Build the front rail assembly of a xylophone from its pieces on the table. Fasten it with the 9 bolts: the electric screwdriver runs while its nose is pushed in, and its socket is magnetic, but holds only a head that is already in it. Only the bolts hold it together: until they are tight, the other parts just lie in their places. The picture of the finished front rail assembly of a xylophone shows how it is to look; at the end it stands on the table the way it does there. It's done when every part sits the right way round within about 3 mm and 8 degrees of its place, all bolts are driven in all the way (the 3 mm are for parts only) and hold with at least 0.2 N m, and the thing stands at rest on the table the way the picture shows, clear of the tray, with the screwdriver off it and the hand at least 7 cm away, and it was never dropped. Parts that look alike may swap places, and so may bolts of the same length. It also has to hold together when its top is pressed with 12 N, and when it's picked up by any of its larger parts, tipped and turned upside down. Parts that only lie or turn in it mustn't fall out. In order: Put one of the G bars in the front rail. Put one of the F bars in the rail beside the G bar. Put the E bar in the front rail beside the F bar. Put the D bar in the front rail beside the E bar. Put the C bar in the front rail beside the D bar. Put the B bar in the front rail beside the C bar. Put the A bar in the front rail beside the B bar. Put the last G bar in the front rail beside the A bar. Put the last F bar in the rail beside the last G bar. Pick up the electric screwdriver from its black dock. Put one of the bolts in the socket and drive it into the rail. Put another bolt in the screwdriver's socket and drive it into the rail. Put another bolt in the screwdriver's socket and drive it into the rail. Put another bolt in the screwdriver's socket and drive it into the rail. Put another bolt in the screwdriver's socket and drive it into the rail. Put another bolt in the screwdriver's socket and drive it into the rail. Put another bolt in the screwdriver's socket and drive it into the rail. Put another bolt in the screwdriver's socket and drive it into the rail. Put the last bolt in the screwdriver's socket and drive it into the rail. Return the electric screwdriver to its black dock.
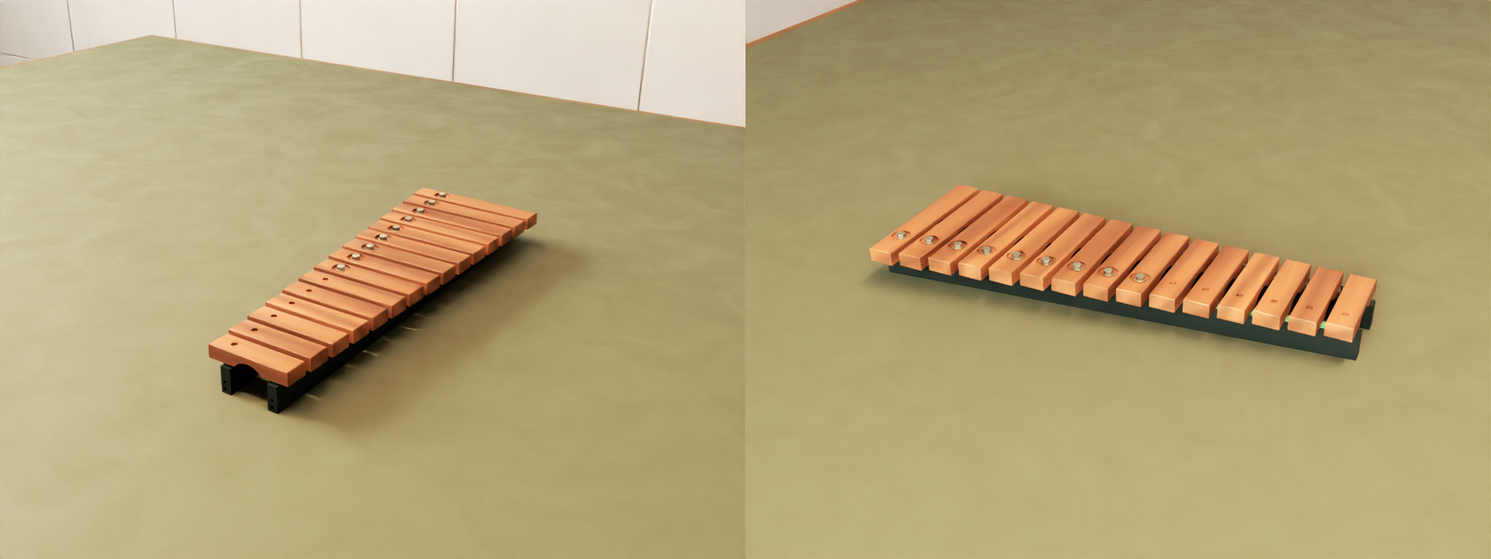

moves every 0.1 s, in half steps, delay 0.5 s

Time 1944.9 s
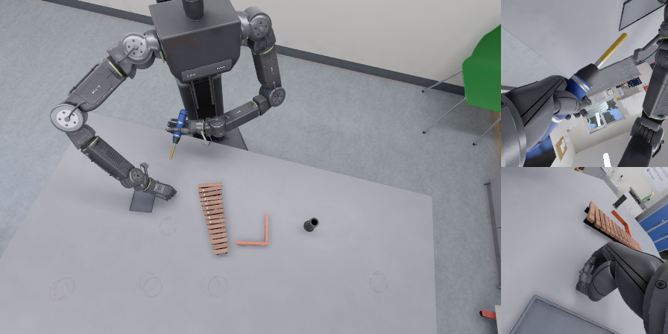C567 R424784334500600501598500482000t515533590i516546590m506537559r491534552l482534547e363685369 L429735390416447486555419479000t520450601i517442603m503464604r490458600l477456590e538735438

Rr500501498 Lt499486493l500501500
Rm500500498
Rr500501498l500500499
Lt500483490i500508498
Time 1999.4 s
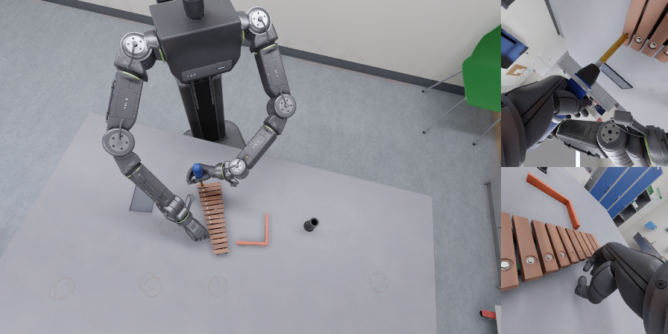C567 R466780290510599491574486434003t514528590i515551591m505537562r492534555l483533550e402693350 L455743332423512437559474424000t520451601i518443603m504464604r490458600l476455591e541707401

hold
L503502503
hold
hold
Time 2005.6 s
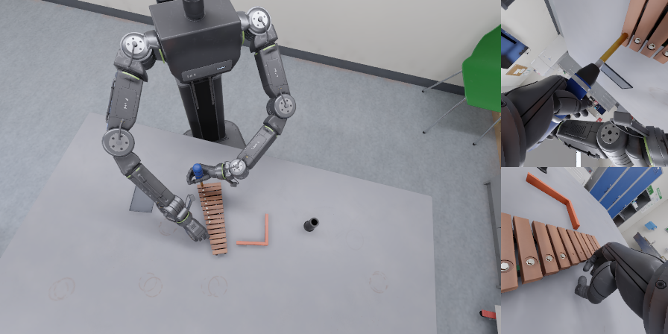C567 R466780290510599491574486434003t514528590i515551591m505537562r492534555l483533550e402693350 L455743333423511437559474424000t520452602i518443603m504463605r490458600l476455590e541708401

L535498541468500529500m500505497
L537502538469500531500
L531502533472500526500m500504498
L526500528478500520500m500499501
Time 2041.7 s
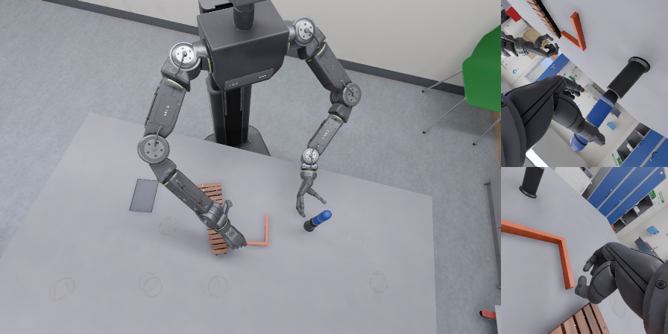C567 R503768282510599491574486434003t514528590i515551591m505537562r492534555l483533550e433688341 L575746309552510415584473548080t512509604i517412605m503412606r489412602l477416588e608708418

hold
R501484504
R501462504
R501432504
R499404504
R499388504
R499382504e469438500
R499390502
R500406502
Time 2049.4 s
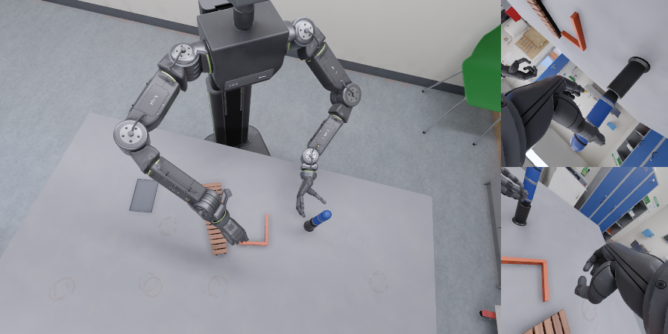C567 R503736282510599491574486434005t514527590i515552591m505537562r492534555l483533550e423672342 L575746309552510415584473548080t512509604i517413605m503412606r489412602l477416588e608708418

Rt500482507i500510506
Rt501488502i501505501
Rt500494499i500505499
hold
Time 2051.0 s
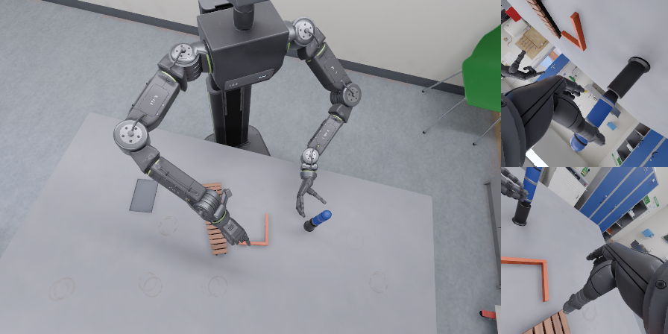C567 R503736282510599491574486434060t513490603i513589604m505537562r492534555l483533550e423672342 L575746309552510415584473548080t512509604i517413605m503412606r489412602l477416588e608708418

done
